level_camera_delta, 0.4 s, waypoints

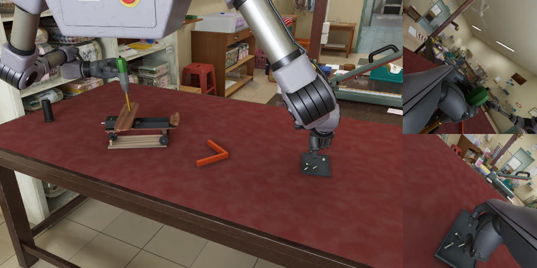R 389 586 1052, 1 100 0, 28 0 96, 6, tips 15 32 108, 22 61 110, 5 44 74, -11 40 66, -27 38 59. L -301 322 1260, 74 2 -67, -67 6 -74, 27, tips 12 -25 124, 22 -66 125, 5 -67 125, -13 -68 122, -31 -62 109. Base. Camera 1391, 0 43 90, 100 1 0

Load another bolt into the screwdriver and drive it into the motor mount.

R500500500500500500501t500500500i500500500m500500499r500500500l500500500 L499490500500500500485t506467487i499518494m500510497r498505499l500500500
